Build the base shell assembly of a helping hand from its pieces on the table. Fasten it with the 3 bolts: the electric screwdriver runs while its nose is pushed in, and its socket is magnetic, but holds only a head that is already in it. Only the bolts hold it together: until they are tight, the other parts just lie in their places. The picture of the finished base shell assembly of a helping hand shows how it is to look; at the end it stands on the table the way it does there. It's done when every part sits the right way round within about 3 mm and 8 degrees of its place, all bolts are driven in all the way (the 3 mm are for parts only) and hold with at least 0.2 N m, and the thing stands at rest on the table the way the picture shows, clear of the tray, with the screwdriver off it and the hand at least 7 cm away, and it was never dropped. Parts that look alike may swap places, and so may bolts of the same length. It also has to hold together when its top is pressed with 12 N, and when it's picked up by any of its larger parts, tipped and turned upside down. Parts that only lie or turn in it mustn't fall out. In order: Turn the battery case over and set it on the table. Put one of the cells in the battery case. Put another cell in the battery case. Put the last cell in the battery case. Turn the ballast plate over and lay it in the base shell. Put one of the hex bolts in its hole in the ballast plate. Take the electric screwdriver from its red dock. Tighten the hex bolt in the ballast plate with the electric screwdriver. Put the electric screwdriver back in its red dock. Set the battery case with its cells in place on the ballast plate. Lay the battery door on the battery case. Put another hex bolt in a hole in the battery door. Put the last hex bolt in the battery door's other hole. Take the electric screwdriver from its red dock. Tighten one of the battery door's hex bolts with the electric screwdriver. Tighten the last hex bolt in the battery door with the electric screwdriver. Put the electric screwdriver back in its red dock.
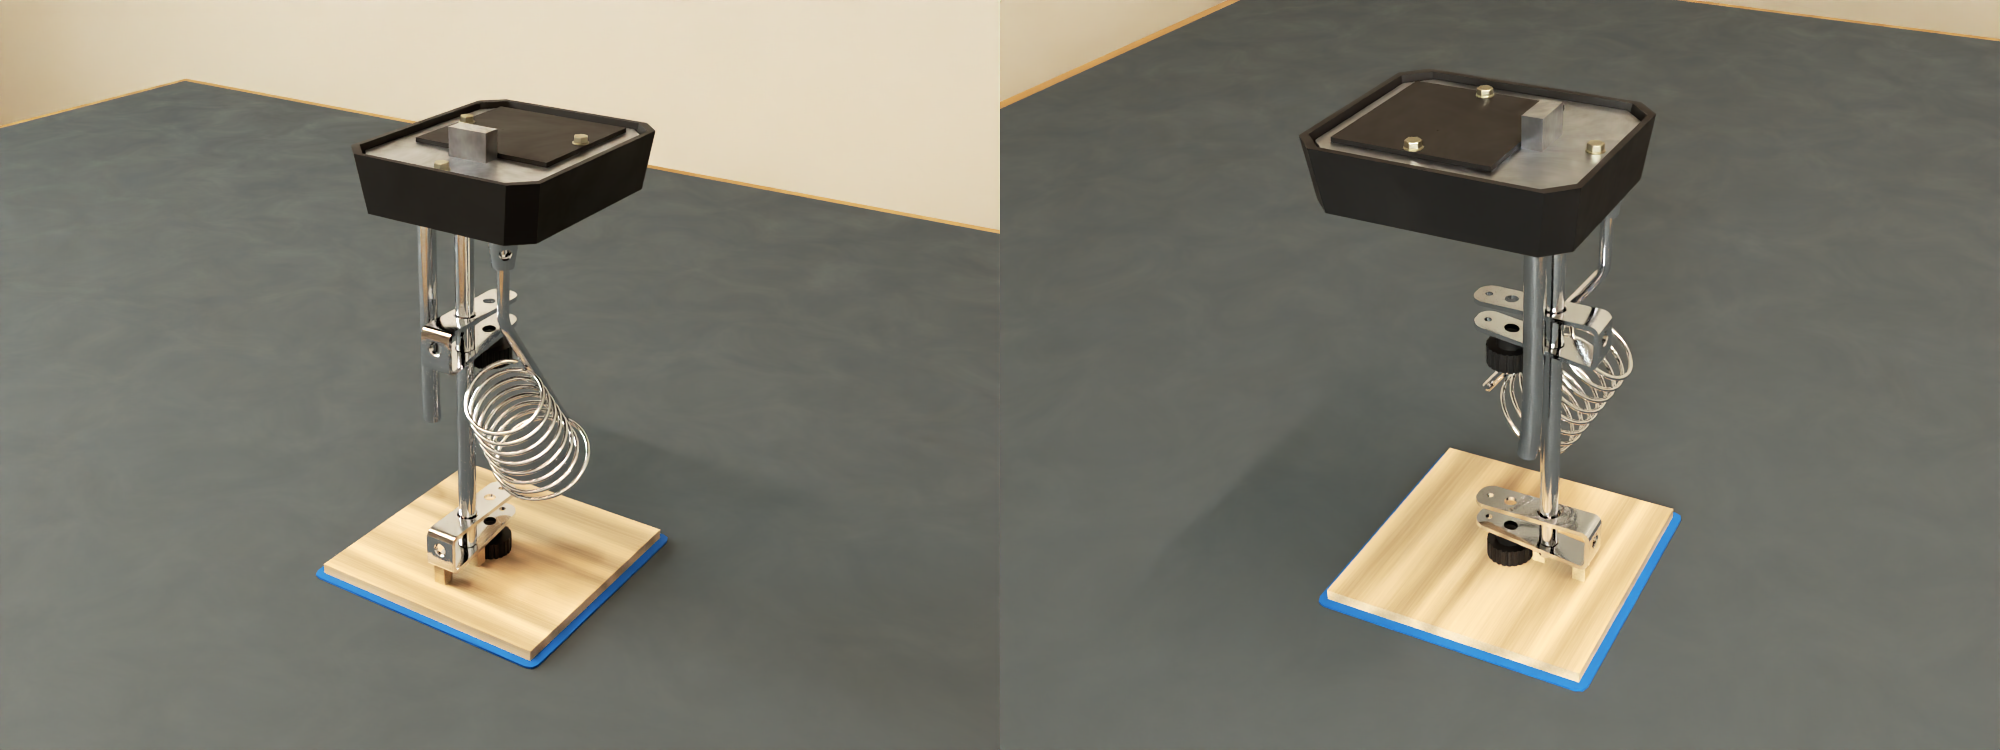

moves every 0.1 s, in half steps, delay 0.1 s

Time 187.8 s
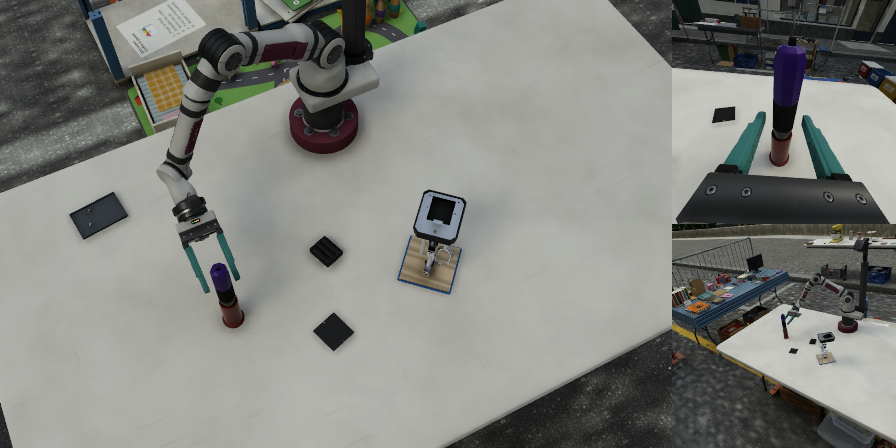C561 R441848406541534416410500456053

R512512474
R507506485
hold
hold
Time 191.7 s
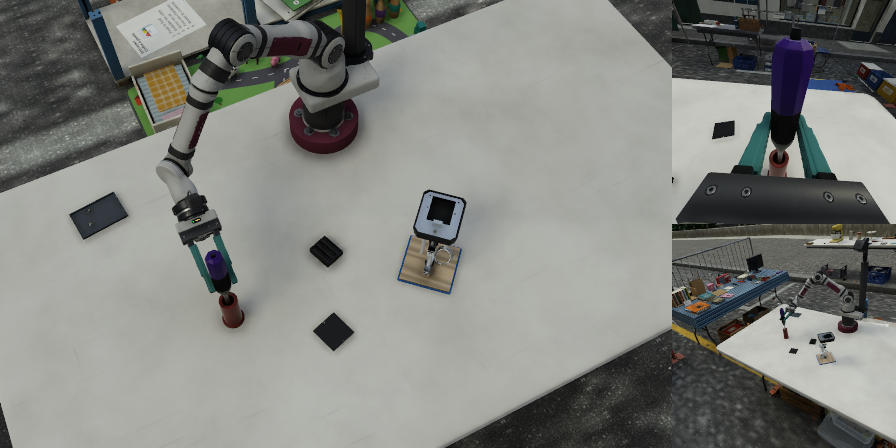C561 R443835402541535415410500457034

R542428512494490501500
R566434513496484499500
R584444512497478498500
R594448512497474498500
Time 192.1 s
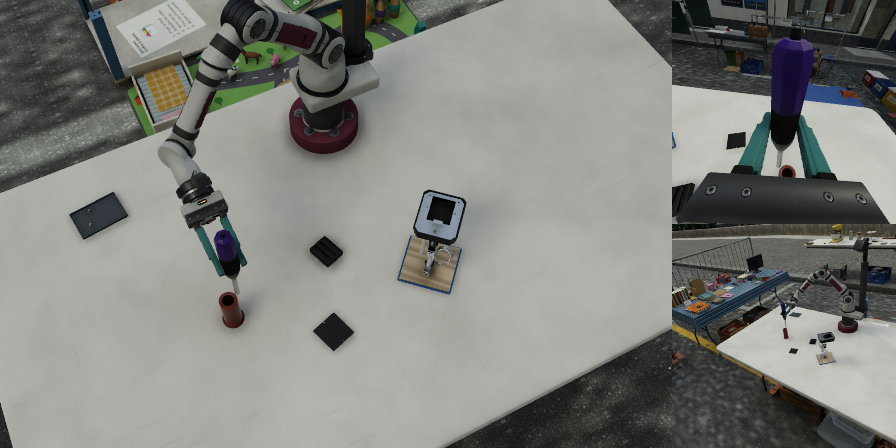C561 R451820404546533418413499451034

R597454514497472498500
R602458518497470498500
R607462519497468498500
R607464519498466496500
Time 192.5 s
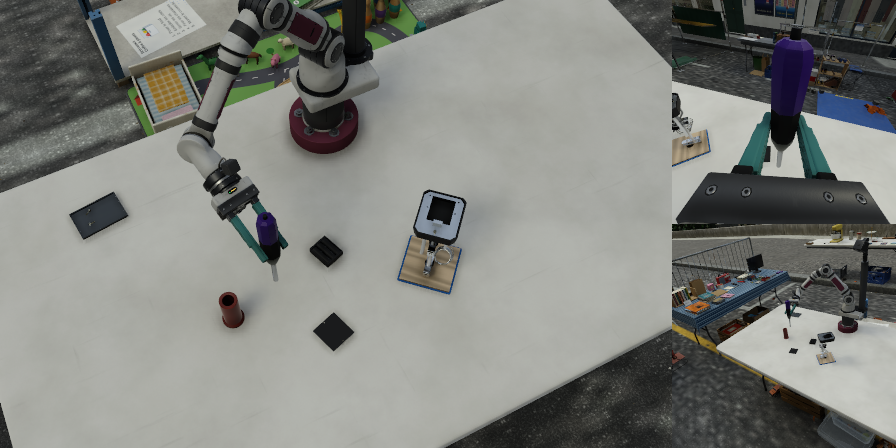C561 R472810407561532428424499435034

R605464520500464497500
R602464525500464497500
R597464528498464499500
R597466528498462499500
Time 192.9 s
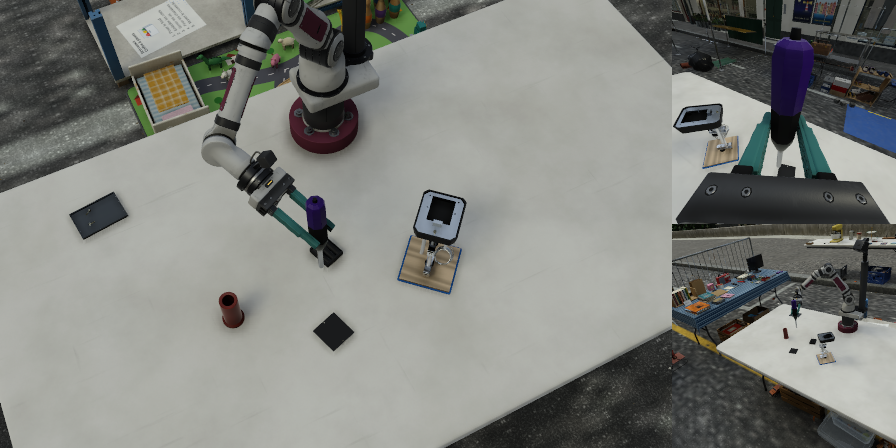C561 R498802413580531448445499416034

R598472527500462500500
R599476528500462500500
R597478531500464500500
R594482532500464500500
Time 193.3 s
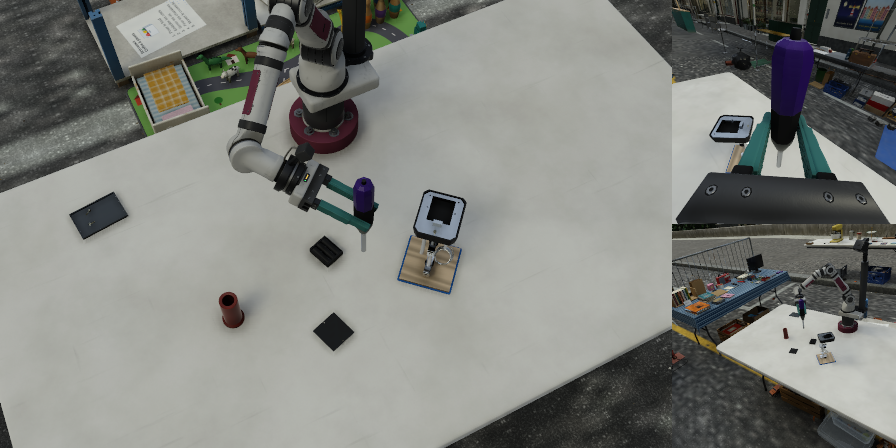C561 R519796419591532472471499404034

R593484533499464502500
R595488534499464502500
R596492536499464502500
R585502530500468500500
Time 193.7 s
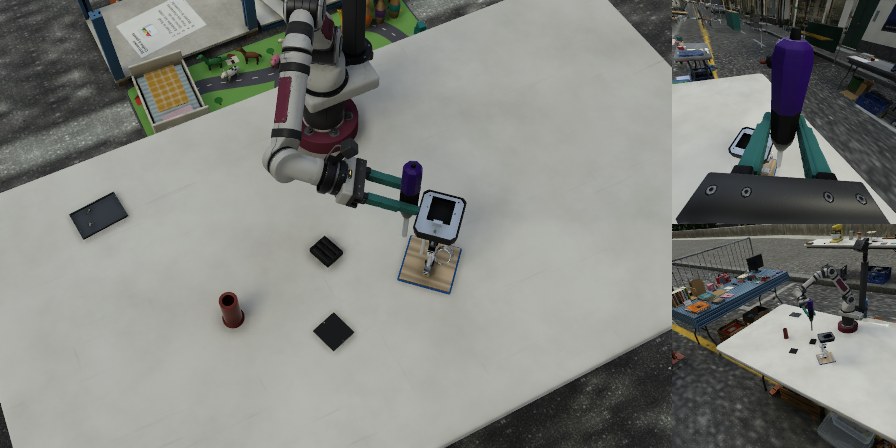C561 R537794425594534493494498400034

R570510521503474500500
R546516512503482500500
R525518507503490500500
R510512503
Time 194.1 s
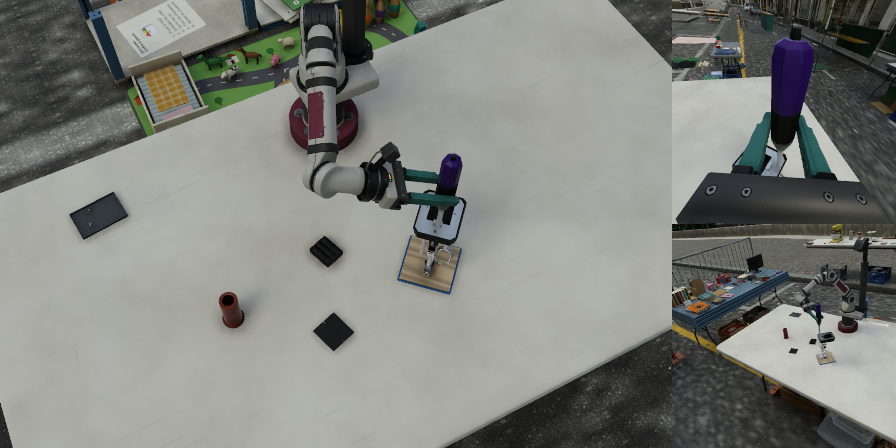C561 R552796431593535513514500401034

R504504501
hold
hold
hold
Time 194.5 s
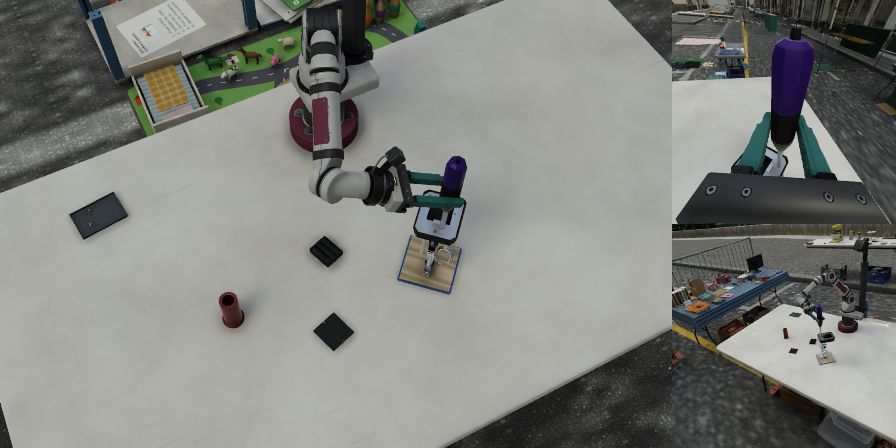C561 R553797431593535514515500401034

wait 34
R498500499
R494502501
R489504502498500499500
R486506502
R487506500
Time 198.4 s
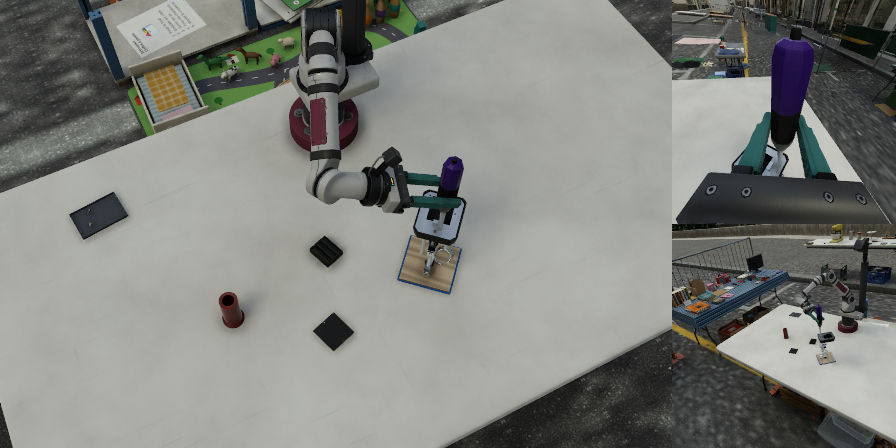C561 R551798431593534514515499401034

R493504500
R497504500
hold
hold
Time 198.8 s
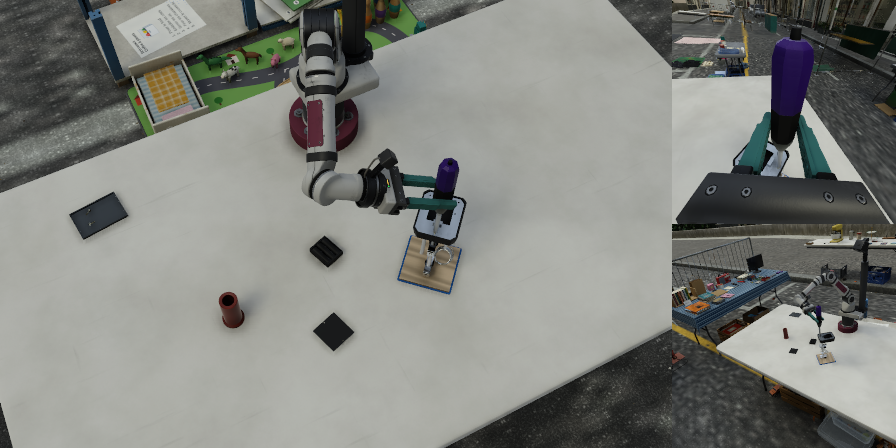C561 R550800431593534514515500401034

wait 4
R500500500
R500502500
R500504500
R500504500
R497502500
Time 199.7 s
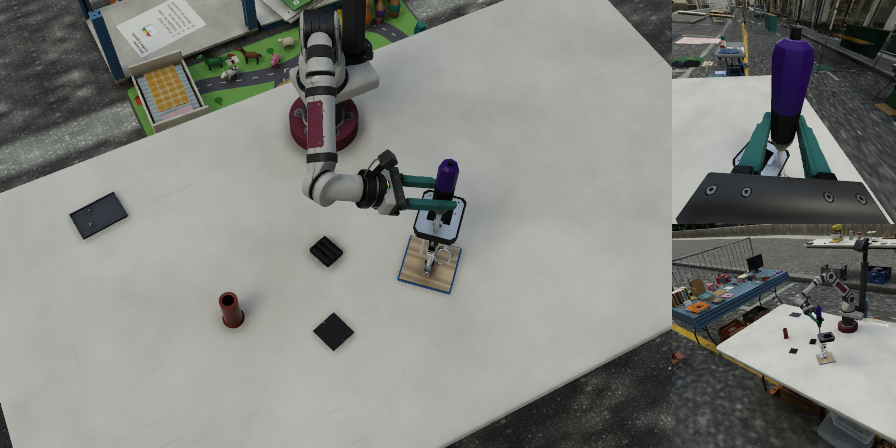C561 R551800431593534514515500401034

R497502500
R500502500
hold
hold
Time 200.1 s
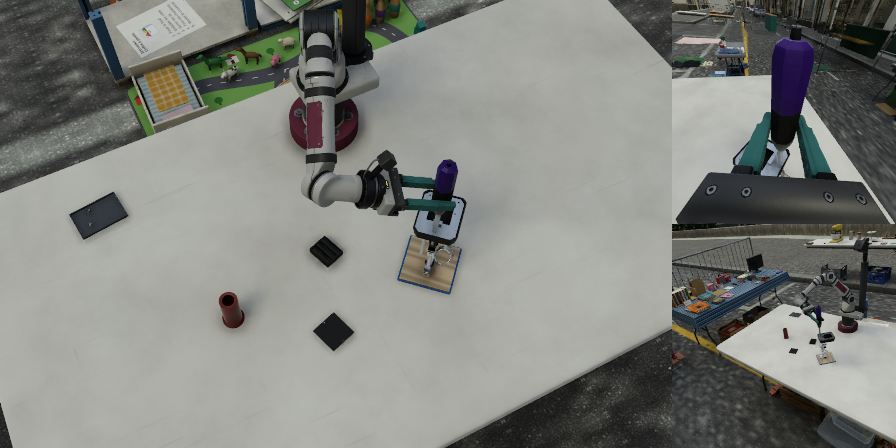C561 R550801431593534514515500401034

hold
hold
hold
R500502500
R500504500
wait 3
R501504498
hold
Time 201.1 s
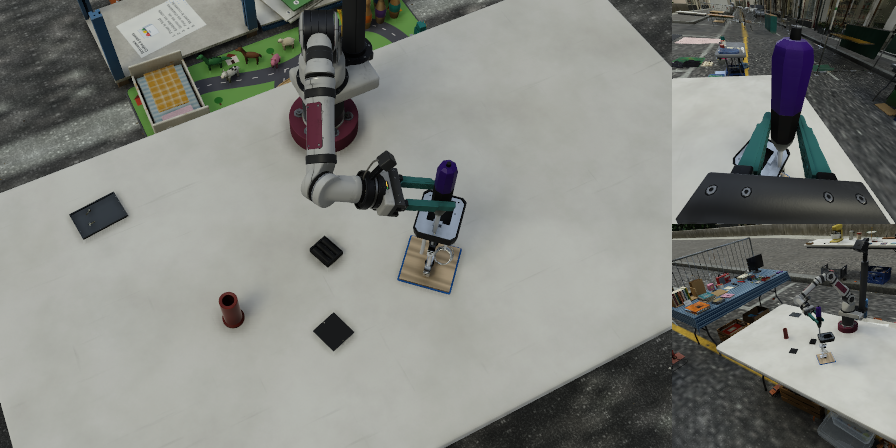C561 R550801431593534514515500401034

hold
hold
hold
R501504498
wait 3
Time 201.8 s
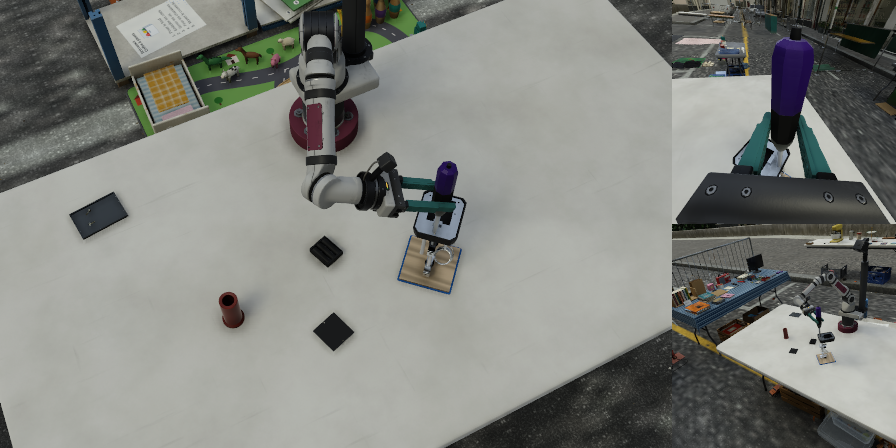C561 R550801431593534514515500401034

R501504498
hold
R502504501
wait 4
R501504498
hold
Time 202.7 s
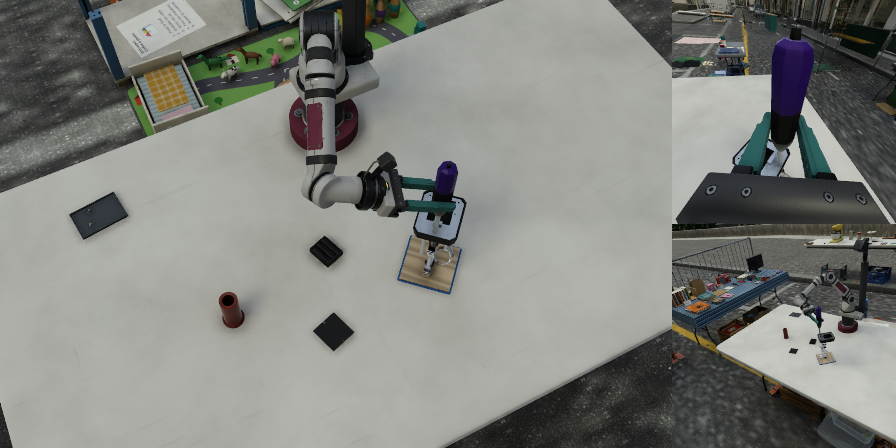C561 R550801431593534514515500401034

hold
R501504498
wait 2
R500504500
hold
R502502501
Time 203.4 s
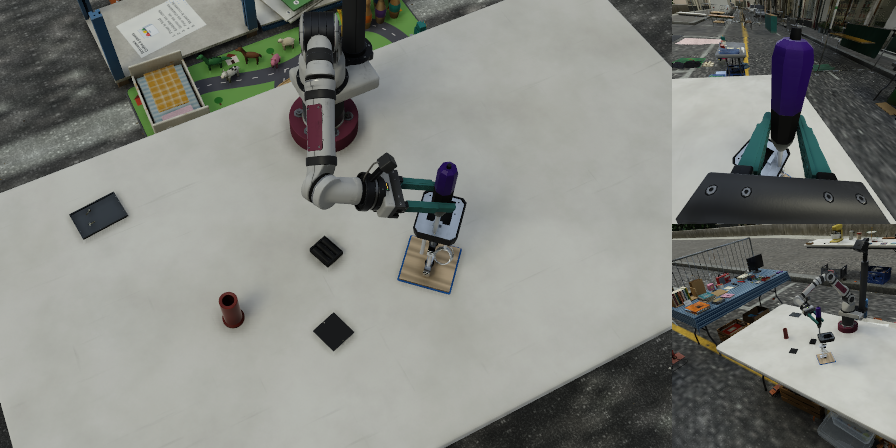C561 R550802431593534514515500401034

hold
R502504501
R502504501
R503502500
hold
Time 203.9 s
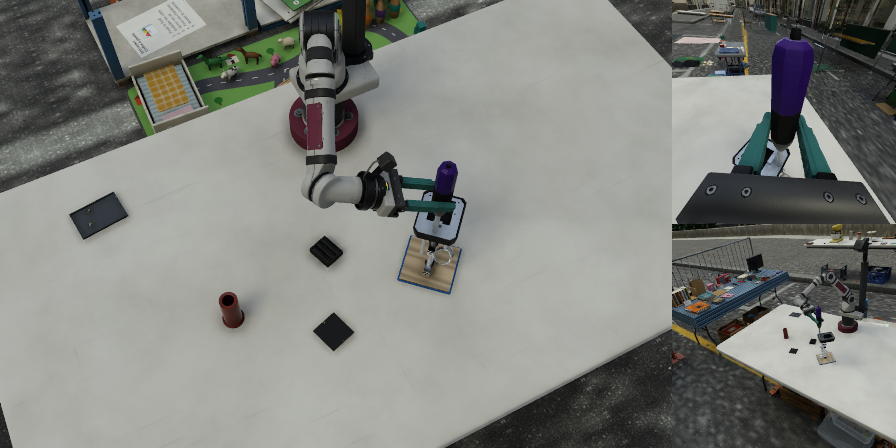C561 R550801431593534514515500401034

R502504497
hold
hold
R500502500
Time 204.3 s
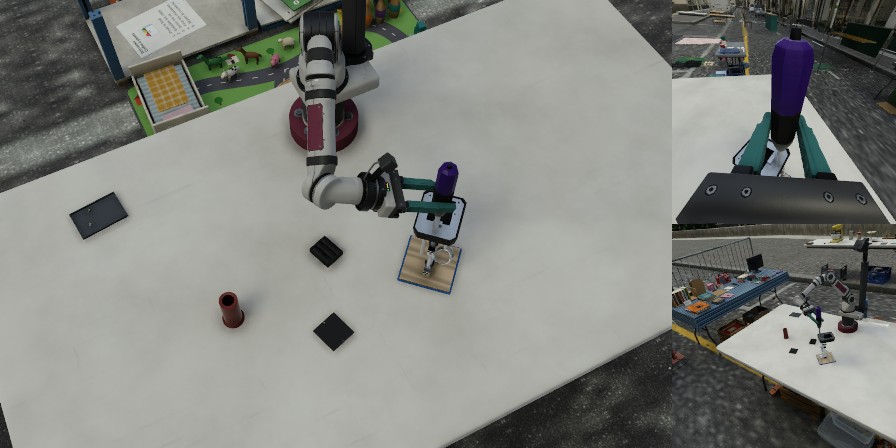C561 R550802431593535514515501401034

hold
hold
R500504500
hold
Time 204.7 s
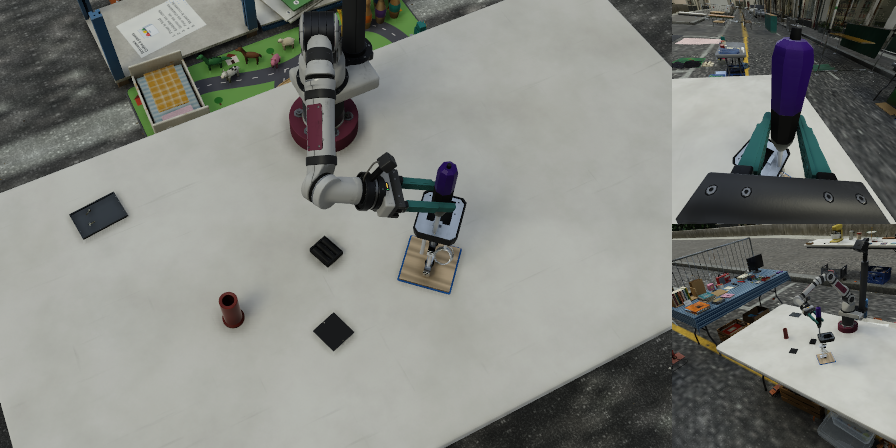C561 R550801431593534514515500401034

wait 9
R503502500
R502498501
R502496501
R500494500
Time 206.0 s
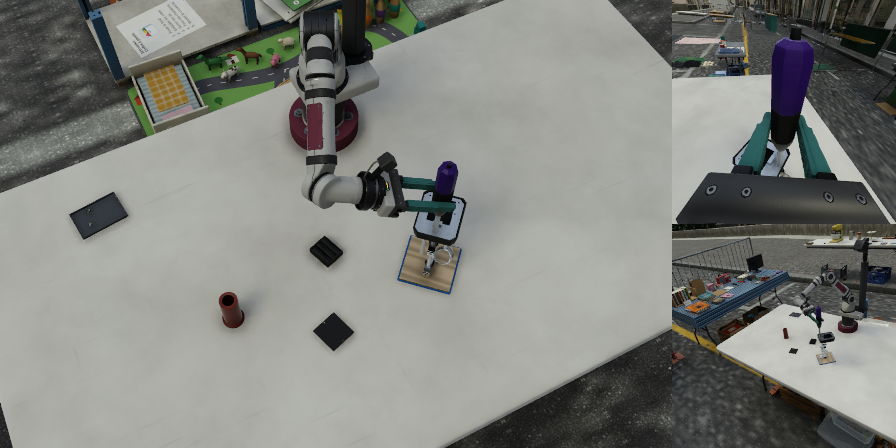C561 R550801431593534514515500401034

R500492500
R500492500
R503488500
R507484500
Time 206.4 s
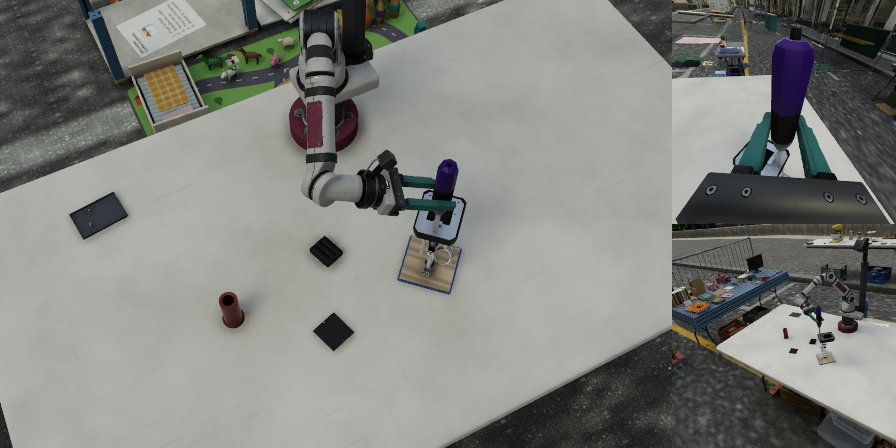C561 R550800431593534514515500401034

R509482502
R513488503
R513496503
R509500502
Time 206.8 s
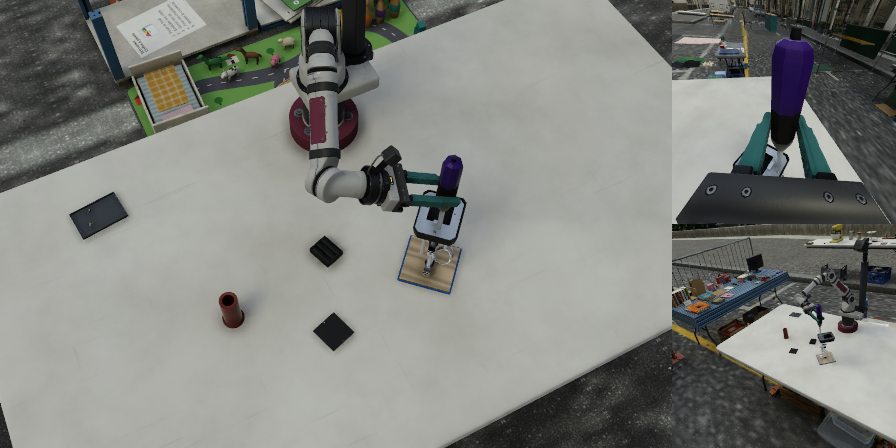C561 R553797431593534514515500401034

hold
hold
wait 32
R494502498
R488506496
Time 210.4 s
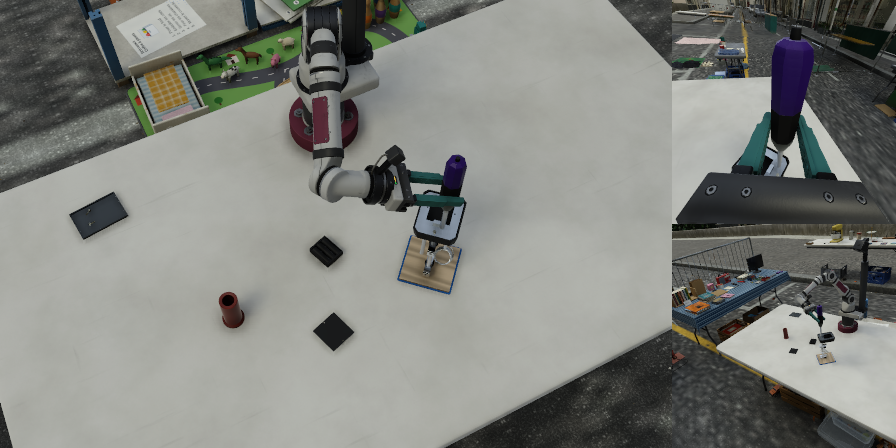C561 R554798432593534514515500401034

R484506498
R484506498
R491504498
R497504500
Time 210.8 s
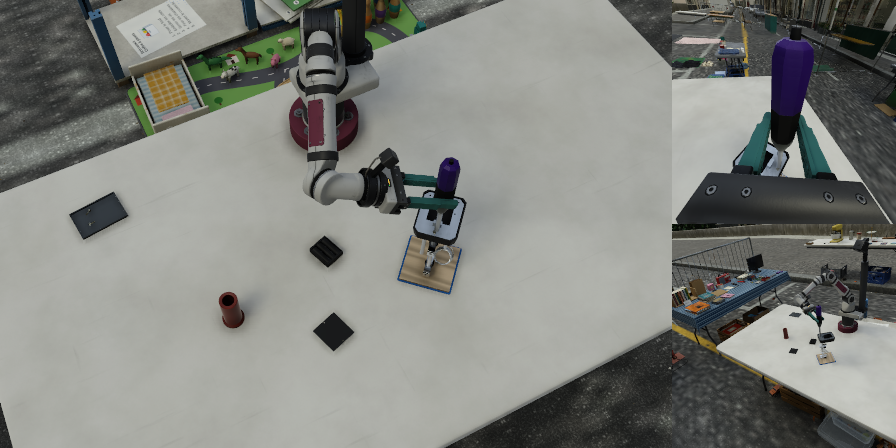C561 R551799431593534514515499401034

hold
hold
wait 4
R500500500
hold
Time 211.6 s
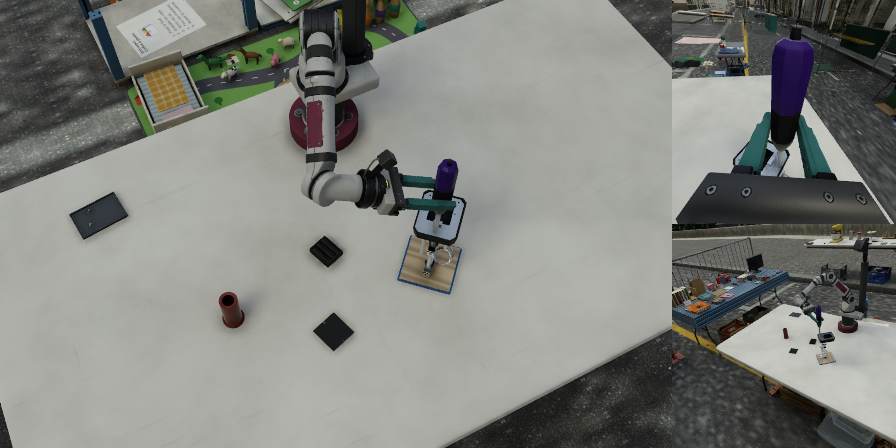C561 R550800431593534514515500401034

R500502500
R500502500
R500502500
hold
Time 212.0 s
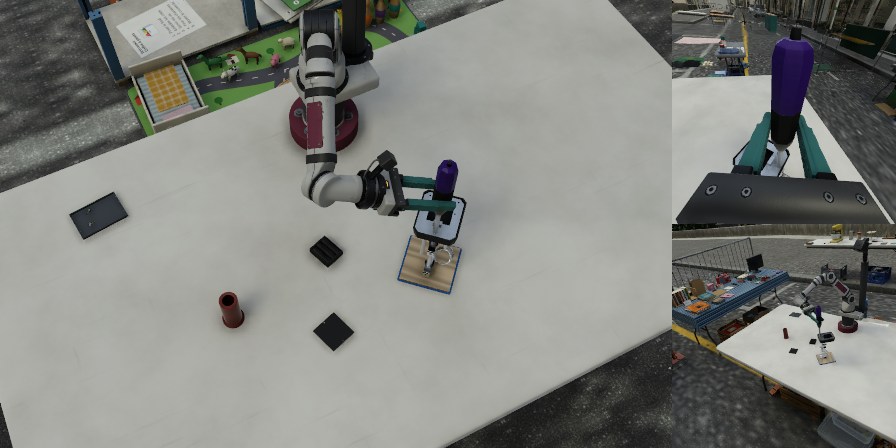C561 R550801431593534514515500401034

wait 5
R502502501
hold
R501504498
hold
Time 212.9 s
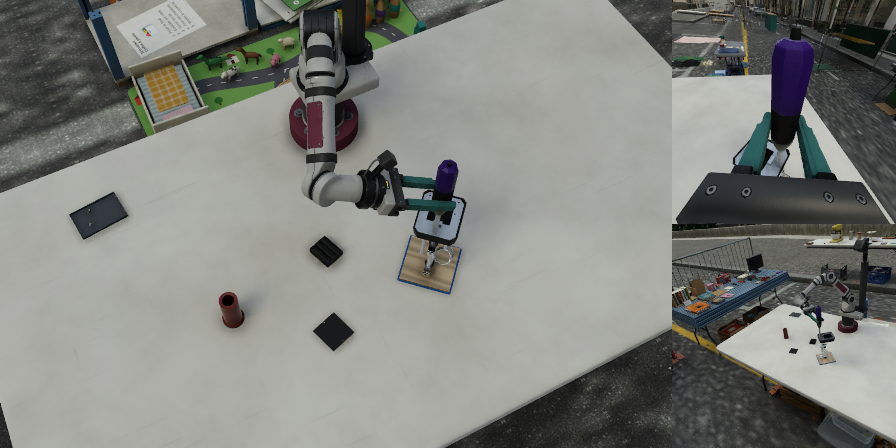C561 R550801431593535514515499401034

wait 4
R501504498
hold
hold
hold
R503504500
hold
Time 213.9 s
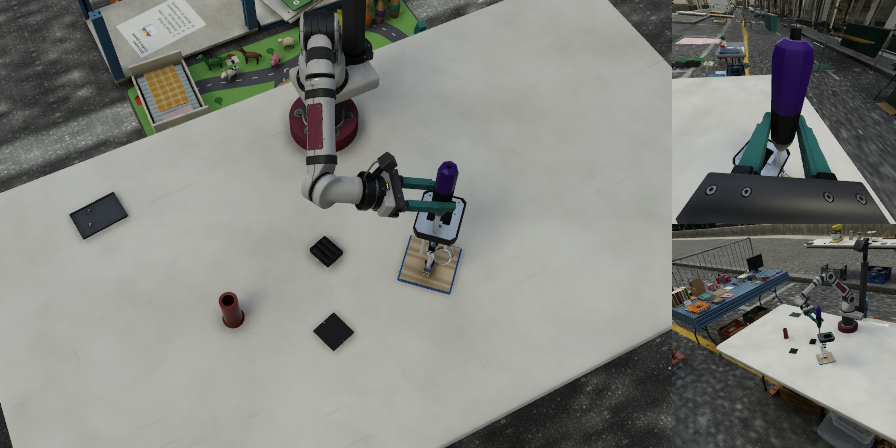C561 R550801431593535514515500401034

hold
hold
hold
R501504498
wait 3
R503504500
hold
hold
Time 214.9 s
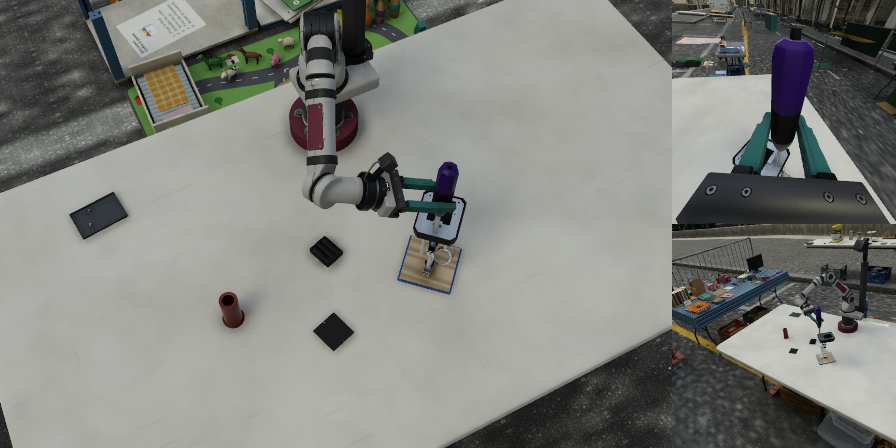C561 R550802431593535514515500401034

R501502498
hold
R501504498
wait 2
R500504500
hold
R502502501
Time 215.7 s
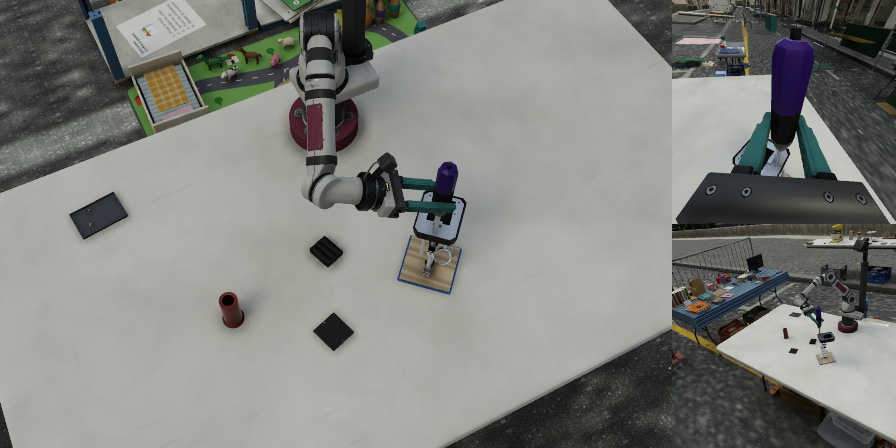C561 R550801431593534514515500401034

hold
R503504500
R504506498
R504504498
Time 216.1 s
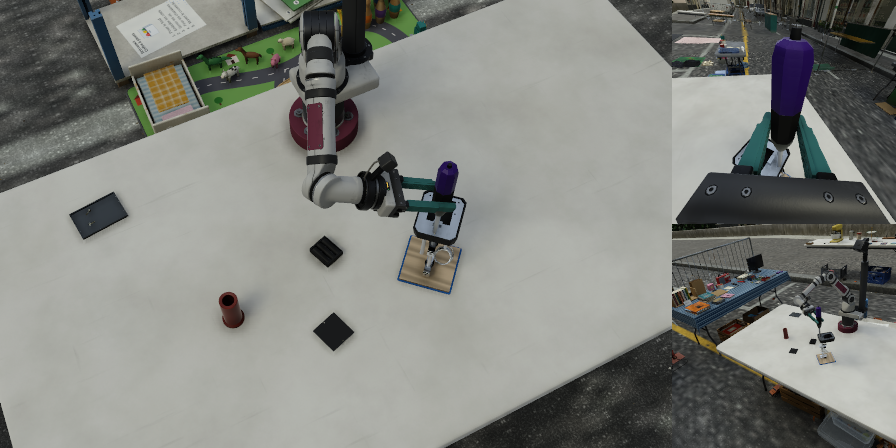C561 R550802431593535514515500401034

hold
hold
R501504498
R500504497
R500502497
